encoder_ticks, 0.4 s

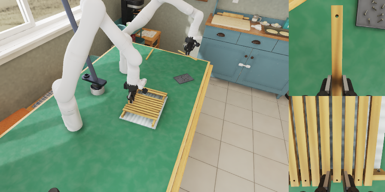R joints 52 29 6 116 -5 37 -39, 308 -47 89, -3 -2 -100, 8 -100 2, 19. L joints -54 50 -27 69 13 70 65, 500 668 131, 0 -16 -99, -56 -81 13, 15. Camera 678 -801 889, -26 69 -67, 92 40 5
2645,2377,2112,3366,1990,2471,1605,19,1431,2612,1746,2835,2195,2849,2785,15

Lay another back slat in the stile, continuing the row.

2550,2334,2053,3396,1955,2438,1743,19,1433,2564,1745,2879,2046,2930,2586,12
